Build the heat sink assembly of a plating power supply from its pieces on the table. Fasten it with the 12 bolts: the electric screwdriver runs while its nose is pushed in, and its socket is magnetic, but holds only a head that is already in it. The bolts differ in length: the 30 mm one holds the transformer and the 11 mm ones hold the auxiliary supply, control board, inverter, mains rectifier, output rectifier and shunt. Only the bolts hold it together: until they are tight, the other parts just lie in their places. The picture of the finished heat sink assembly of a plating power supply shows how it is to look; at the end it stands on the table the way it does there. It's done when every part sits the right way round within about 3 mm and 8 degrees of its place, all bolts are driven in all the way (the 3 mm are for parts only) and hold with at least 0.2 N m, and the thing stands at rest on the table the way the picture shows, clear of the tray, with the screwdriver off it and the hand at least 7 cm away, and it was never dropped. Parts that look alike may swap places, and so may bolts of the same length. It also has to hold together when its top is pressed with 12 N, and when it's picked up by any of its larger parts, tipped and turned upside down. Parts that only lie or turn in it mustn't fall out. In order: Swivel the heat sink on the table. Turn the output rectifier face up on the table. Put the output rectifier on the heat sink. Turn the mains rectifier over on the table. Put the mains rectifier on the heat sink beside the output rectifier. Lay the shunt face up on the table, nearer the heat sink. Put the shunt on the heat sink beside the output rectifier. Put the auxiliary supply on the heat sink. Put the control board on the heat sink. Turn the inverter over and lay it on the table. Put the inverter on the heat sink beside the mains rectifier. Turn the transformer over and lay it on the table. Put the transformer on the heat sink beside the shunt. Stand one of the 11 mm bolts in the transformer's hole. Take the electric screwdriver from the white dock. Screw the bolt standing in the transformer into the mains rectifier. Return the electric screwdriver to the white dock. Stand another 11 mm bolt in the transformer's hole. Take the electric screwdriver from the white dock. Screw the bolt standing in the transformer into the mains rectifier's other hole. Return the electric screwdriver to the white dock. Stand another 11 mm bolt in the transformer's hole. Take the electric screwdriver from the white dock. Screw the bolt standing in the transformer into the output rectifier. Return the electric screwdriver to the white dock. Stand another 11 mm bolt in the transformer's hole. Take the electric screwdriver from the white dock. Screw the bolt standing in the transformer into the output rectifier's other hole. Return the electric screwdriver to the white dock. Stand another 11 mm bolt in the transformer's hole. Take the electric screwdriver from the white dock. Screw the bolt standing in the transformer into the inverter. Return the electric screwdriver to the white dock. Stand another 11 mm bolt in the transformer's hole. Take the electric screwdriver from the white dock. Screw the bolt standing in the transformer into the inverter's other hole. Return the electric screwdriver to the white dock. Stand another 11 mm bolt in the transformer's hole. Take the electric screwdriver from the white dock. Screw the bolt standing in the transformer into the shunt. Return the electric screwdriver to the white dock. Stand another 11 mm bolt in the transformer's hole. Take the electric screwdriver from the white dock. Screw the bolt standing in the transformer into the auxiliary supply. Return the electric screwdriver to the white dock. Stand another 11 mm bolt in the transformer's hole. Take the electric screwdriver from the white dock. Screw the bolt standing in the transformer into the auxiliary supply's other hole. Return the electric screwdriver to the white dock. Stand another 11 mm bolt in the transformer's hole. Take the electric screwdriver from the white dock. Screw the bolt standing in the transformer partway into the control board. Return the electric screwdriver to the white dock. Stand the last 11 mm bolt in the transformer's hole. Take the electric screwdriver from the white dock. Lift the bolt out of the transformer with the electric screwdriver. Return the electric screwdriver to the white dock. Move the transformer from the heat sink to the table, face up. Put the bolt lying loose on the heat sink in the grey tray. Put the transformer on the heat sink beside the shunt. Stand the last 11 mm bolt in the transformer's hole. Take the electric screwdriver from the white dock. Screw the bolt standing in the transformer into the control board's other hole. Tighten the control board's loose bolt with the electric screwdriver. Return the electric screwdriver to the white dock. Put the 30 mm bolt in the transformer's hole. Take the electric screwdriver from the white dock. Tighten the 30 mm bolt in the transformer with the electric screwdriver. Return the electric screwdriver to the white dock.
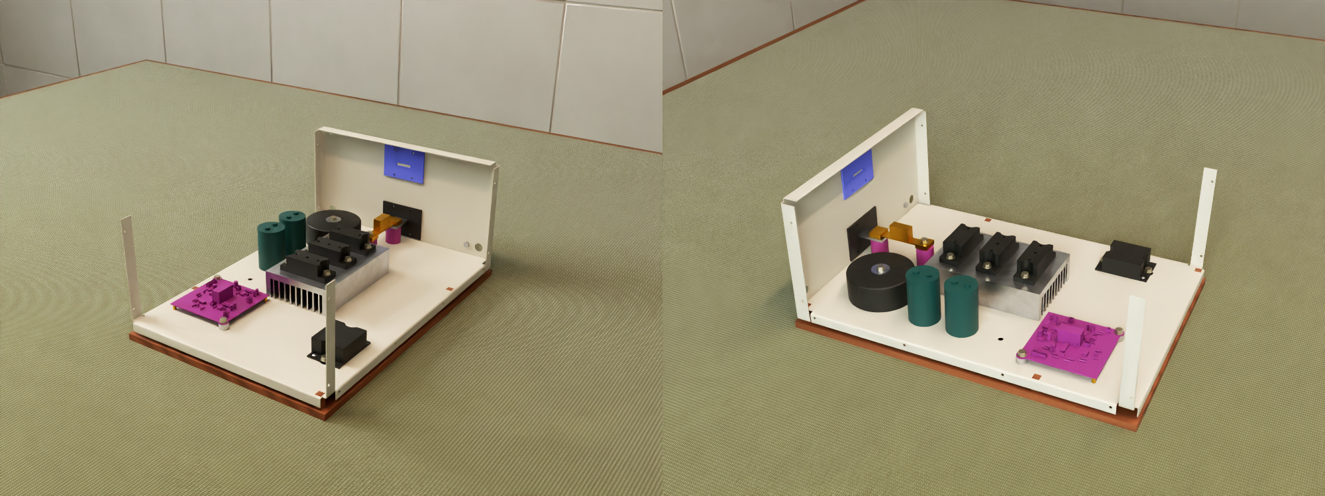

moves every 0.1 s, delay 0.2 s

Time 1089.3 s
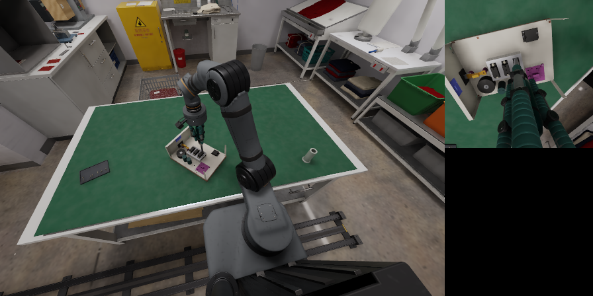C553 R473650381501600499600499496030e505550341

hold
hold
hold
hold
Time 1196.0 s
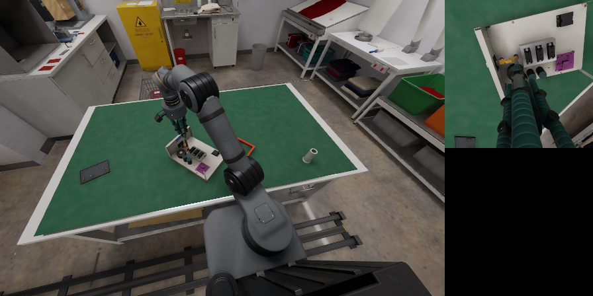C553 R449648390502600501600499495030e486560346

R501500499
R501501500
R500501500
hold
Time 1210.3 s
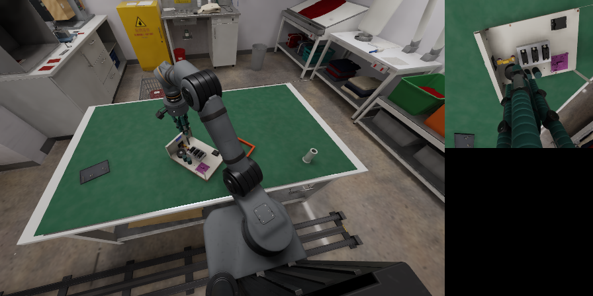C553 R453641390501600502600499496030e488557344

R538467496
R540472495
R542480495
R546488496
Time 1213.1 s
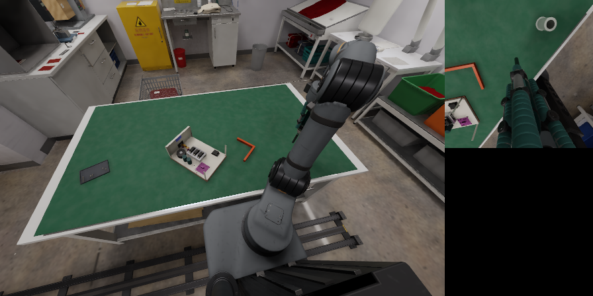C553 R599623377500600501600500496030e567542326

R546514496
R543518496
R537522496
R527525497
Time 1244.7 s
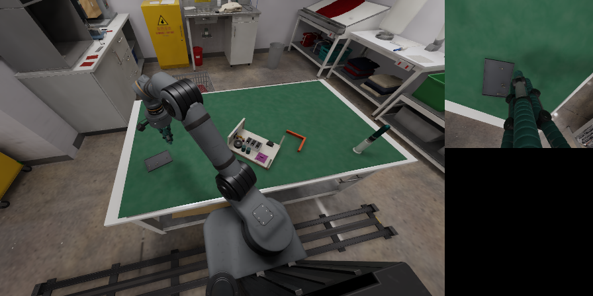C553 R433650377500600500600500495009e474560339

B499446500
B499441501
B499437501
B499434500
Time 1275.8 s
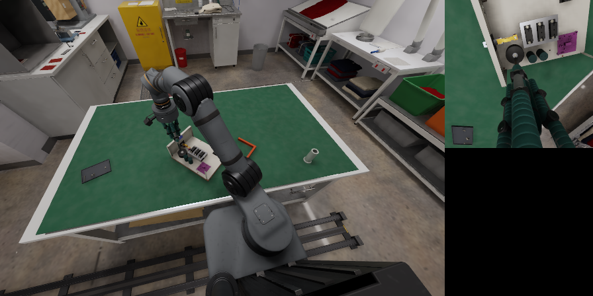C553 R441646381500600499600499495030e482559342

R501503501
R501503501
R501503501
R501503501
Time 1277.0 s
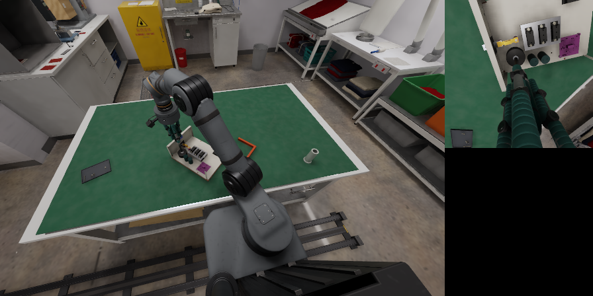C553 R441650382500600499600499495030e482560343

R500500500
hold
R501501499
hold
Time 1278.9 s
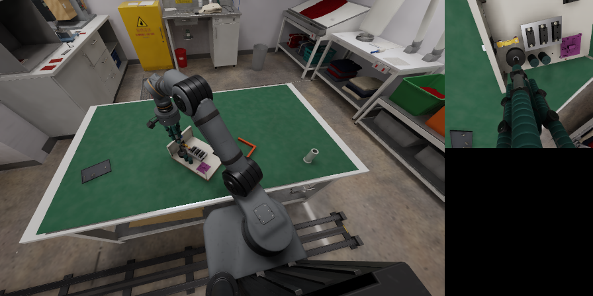C553 R441651382500600499600500495030e481560344

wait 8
R500502500
R500501500
R500499500
R500497499
R499494499
R499490499
R502485500
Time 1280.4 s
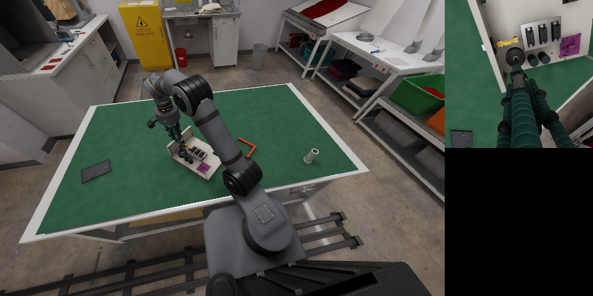C553 R441650382501600499600499495030e482560343

R506479500
R514475501
R523475502
R534481503
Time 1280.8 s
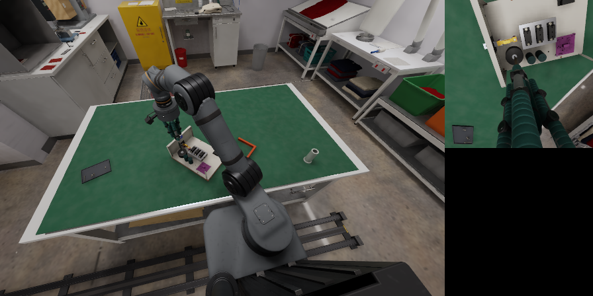C553 R443643382500600499600500495030e483558342

R542487504
R545493504
R546497504
R546501504
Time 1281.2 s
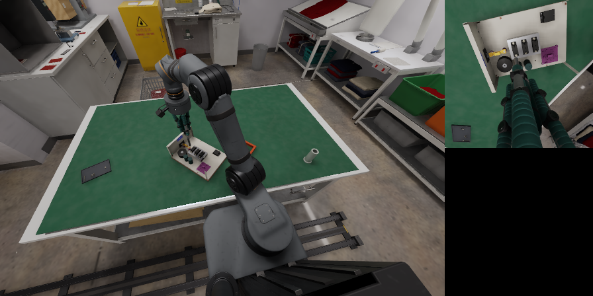C553 R458636383500600499600500495030e494552340

R545504504
R541511503
R534520502
R524525502
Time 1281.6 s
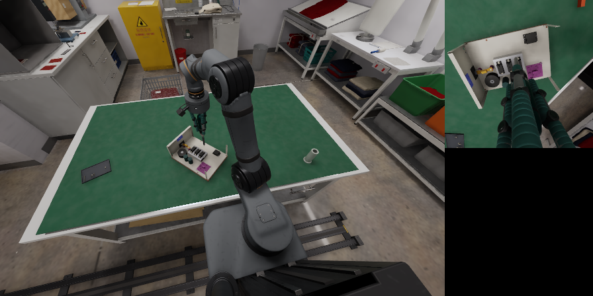C553 R478637385500600499600500495030e507547338

R515525502
R509518501
R504510500
R502504500
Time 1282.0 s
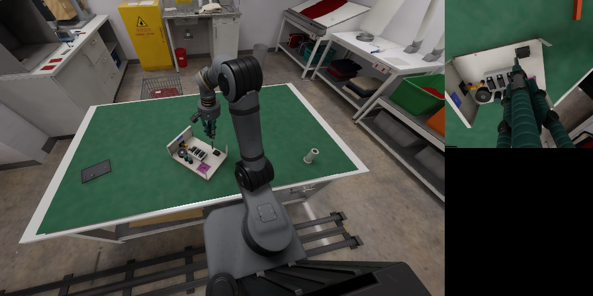C553 R488648386500600499600500495030e512547340

hold
hold
hold
hold
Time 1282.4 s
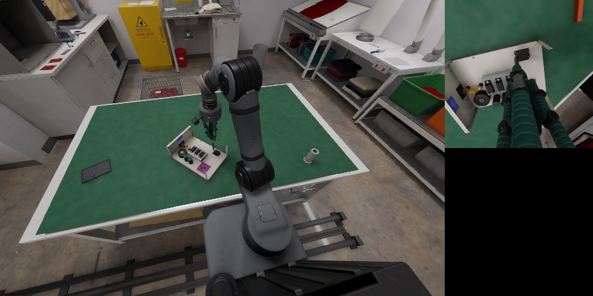C553 R489650386500600499600500495030e512548342

hold
hold
hold
hold
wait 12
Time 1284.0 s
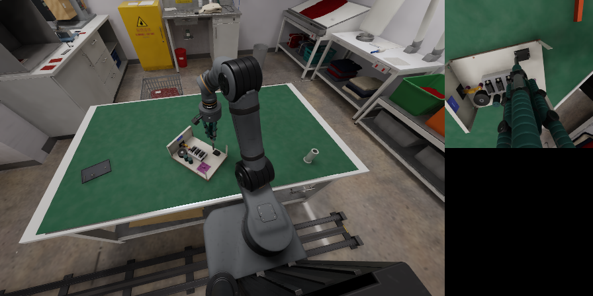C553 R489650387500600499600500495030e512548342

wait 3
R500500499
R499501499
R499502499
R499504500
R500504500
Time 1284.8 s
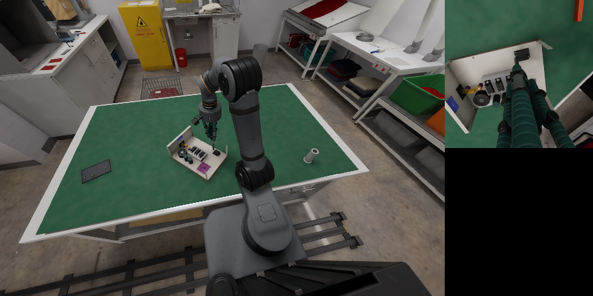C553 R488650386500600499600500495030e512548342

R500502499
R500501499
R500500500
R500500500
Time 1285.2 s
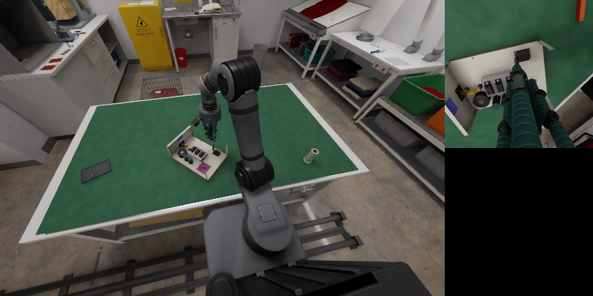C553 R488652386500600499600500495030e512548342

R500501500
hold
R500500500
R500500500
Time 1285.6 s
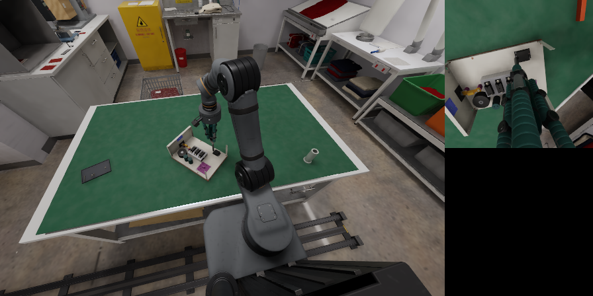C553 R488653386500600499600500495030e512548343

R500501500
hold
R500499500
hold
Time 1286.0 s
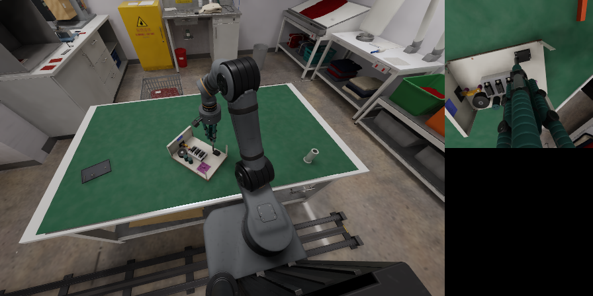C553 R488653386500600499600500495030e512548343

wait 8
R501497499
R501496499
R501497500
R501498500
R501499500
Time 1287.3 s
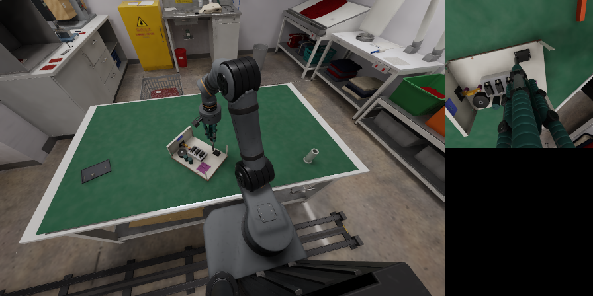C553 R488653386500600499600500495030e512548342

hold
hold
hold
hold
hold
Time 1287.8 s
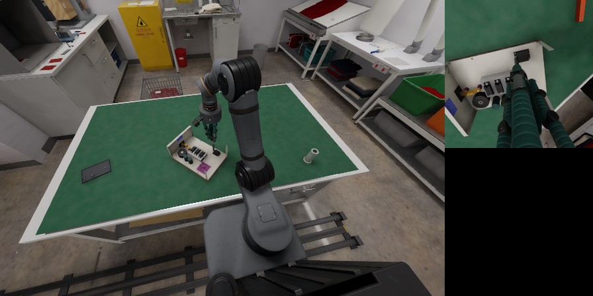C553 R489653386500600499600500495030e512548342

R500500500
hold
R501501500
hold
R500500499
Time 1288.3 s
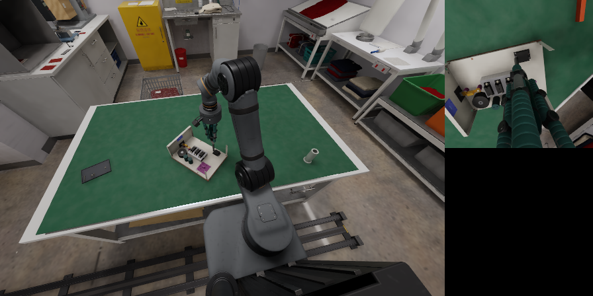C553 R489653386500600499600500495030e512548343

R500500499
R500501500
hold
R500499500
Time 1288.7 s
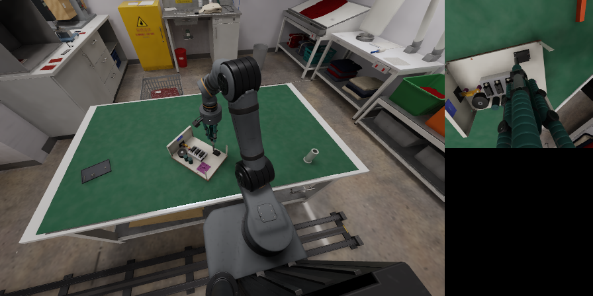C553 R489653386500600499600500495030e512548343

hold
hold
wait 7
R500497500
R500496500
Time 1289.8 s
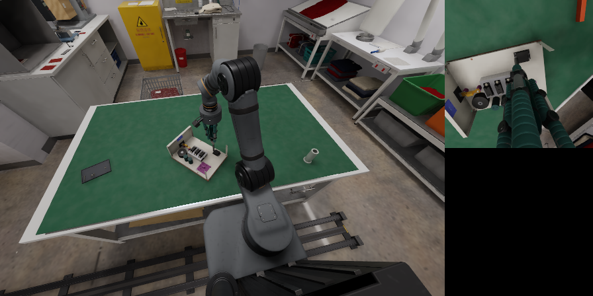C553 R489653386500600499600500495030e512548343

R501497500
R501498499
hold
hold
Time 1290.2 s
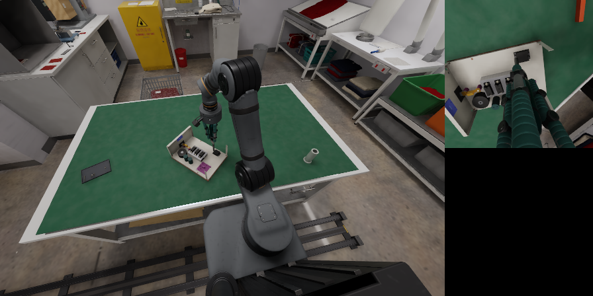C553 R489653386500600499600500495030e512548342

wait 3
R500500500
hold
R500500500
R500500500
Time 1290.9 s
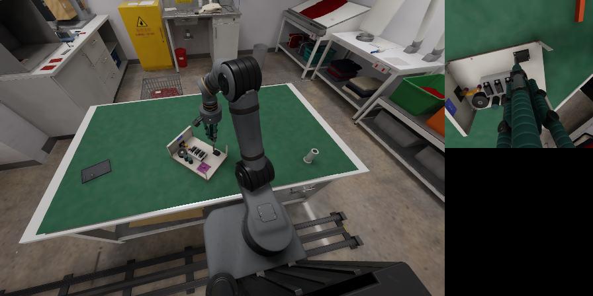C553 R489653386500600499600500495030e512548342

R500501500
hold
R501500500
R501500500
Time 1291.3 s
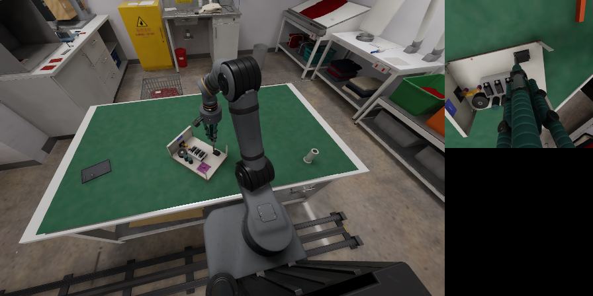C553 R489653386500600499600500495030e512548343

hold
R500501500
R500499500
hold
hold
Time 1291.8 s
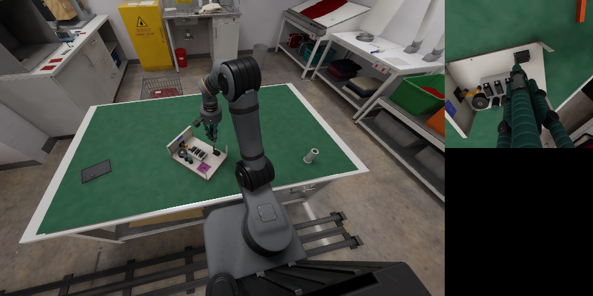C553 R489654386500600499600500495030e512548343

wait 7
R500497500
R500496500
R500497499
hold
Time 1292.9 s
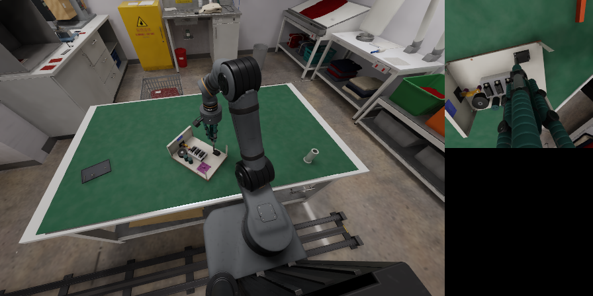C553 R489653386500600499600500495030e512548343

hold
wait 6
R500500500
hold
R500500499
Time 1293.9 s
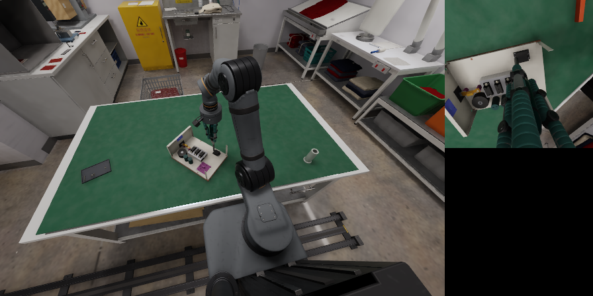C553 R489653386500600499600500495030e512548342

R500499500
hold
hold
hold
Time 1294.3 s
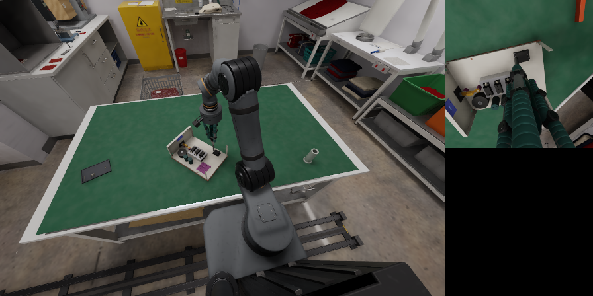C553 R489653386500600499600500495030e512548343

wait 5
R500499499
R500498499
hold
hold
R499499499
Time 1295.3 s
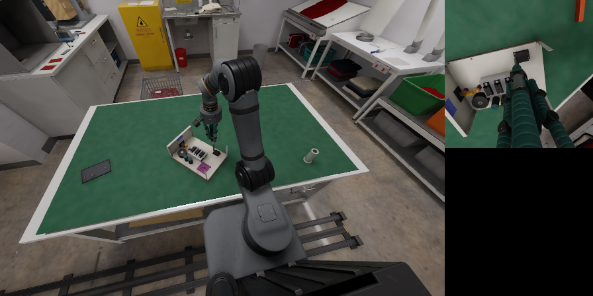C553 R489653386500600499600500495030e512548342

hold
hold
hold
hold
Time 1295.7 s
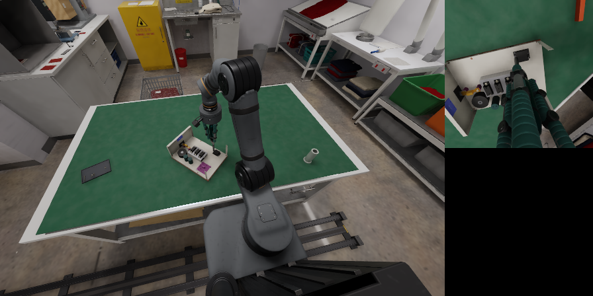C553 R489653386500600499600500495030e512548342

hold
hold
R500500500
hold
R500501500
hold
R500499500
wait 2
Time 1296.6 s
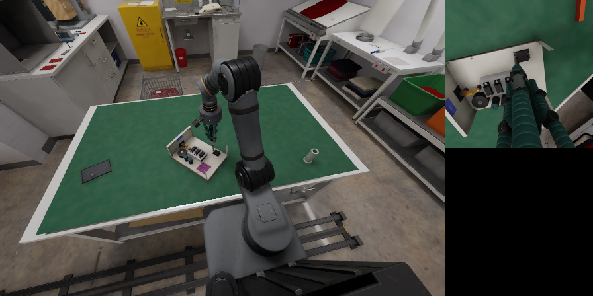C553 R489653386500600499600500495030e512548342

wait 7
R501498500
hold
hold
hold
hold
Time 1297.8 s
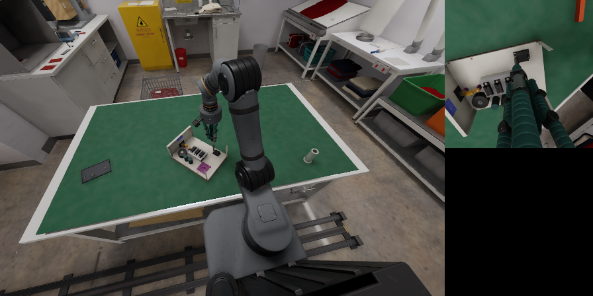C553 R489653386500600499600500495030e512548342

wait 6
R500500500
R500501500
hold
R500499500
hold
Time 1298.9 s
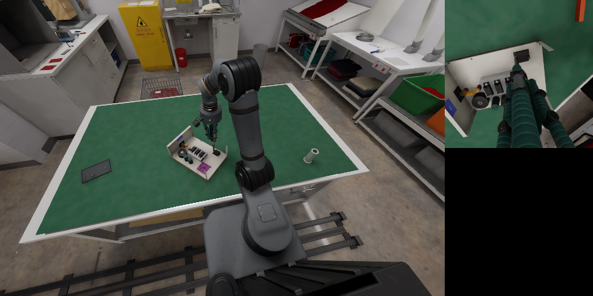C553 R489653386500600499600500495030e512548342

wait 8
R500498499
hold
R500498500
hold
hold
hold
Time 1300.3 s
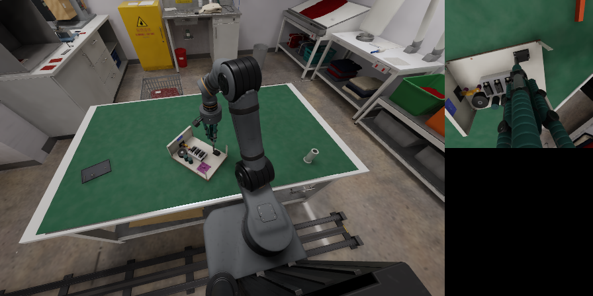C553 R489653386500600499600500495030e512548342

hold
hold
hold
hold
hold
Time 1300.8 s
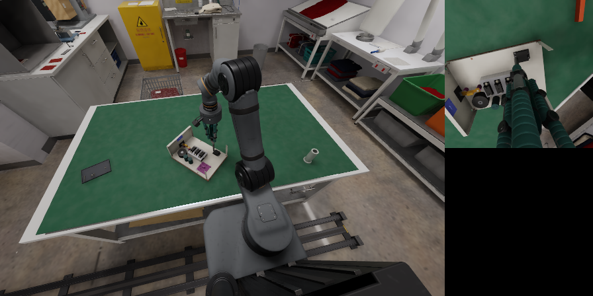C553 R489653386500600499600500495030e512548342

R500500500
R500501500
hold
R501500499
R501500499
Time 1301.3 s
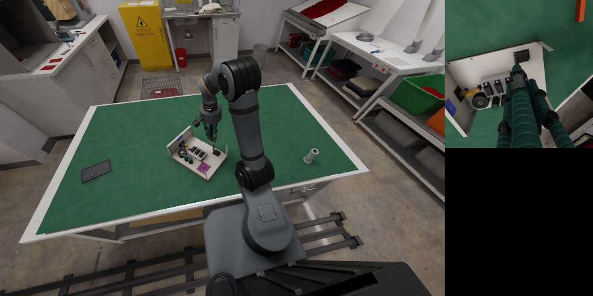C553 R489653386500600499600500495030e512548342

R501501500
R500501500
R500501500
R500499500
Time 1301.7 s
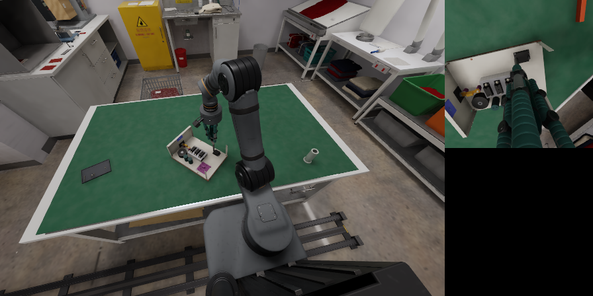C553 R489654386500600499600500495030e512548343

hold
hold
hold
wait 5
R500498499
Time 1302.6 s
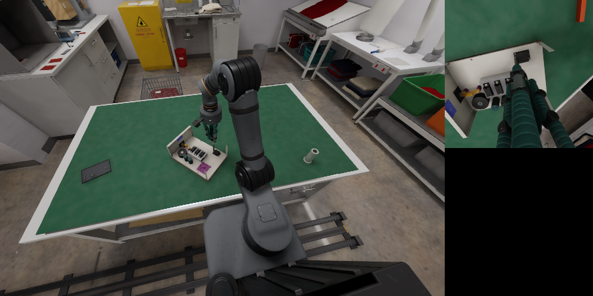C553 R489654386500600499600500495030e512548343

R500497499
R500496499
hold
R500498499
hold
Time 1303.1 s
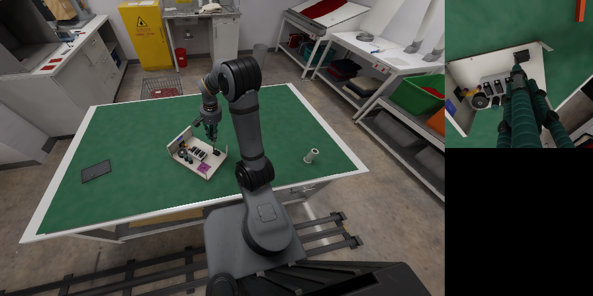C553 R489653386500600499600500495030e512548342

hold
hold
hold
hold
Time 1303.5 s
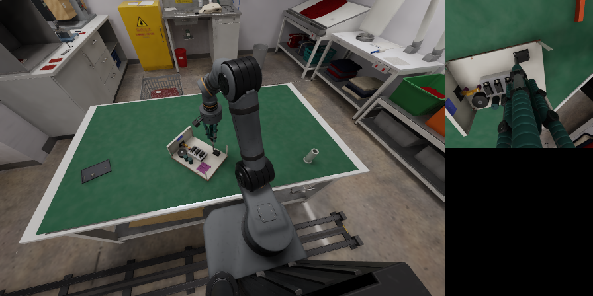C553 R489652386500600499600500495030e512548342

R500500500
hold
R500500500
R500500499
R500501499
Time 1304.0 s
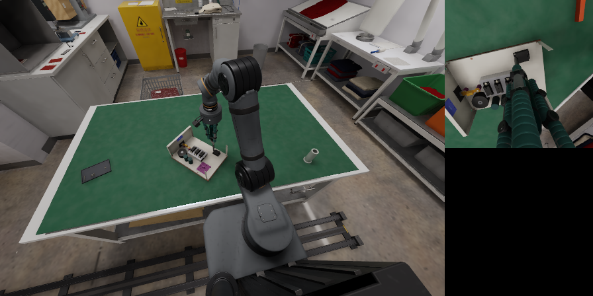C553 R489653386500600499600500495030e512548342

hold
R500501500
hold
R500499500
